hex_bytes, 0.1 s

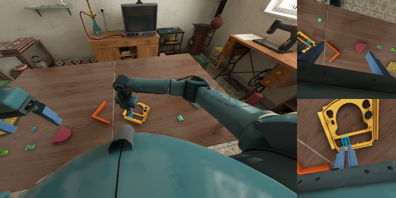R -113 499 320, 2 100 0, 94 -2 -33, 8. L -329 268 123, 0 100 0, -98 0 -20, 110. Base. Camera 568, 0 77 63, 100 0 0

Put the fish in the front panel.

82382A7FA800800800EB48007DF8208008027D65D1800800800
